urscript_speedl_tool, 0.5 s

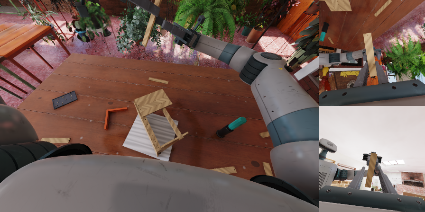R 6 176 488, -74 -50 -46, -53 0 85, 50. L -22 133 469, 73 51 45, -54 4 84, 26. Base. Camera 620, 0 85 53, 100 0 0

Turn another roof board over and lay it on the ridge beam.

speedl(in_tool([0.000, 0.000, 0.000, 0.00, 0.00, 0.00]), a=5) # right
rq_move(155) # right
speedl(in_tool([-0.006, -0.002, 0.003, 0.01, -0.01, 0.03]), a=5) # left
rq_move(254) # left
set_base([0.000, 0.000, 0.000])
